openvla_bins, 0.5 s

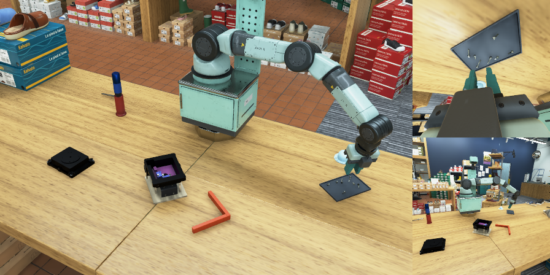R 507 110 1447, -4 61 79, -99 7 -10, 24. Camera 973, 0 -82 -57

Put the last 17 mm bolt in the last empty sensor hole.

135 140 137 133 128 127 65
